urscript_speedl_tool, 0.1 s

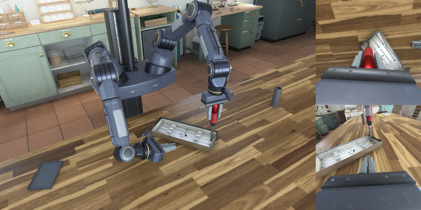R 24 683 746, 83 31 46, 48 1 -88, 2. L 213 588 831, -1 100 2, -95 -1 -31, 35. Base. Camera 742, -3 53 85, 100 6 0

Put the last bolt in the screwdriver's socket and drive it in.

speedl(in_tool([0.000, 0.000, 0.000, 0.00, 0.00, 0.00]), a=5) # right
rq_move(254) # right
speedl(in_tool([-0.005, 0.000, -0.004, 0.00, 0.00, 0.00]), a=5) # left
rq_move(197) # left
set_base([0.000, 0.000, 0.00])
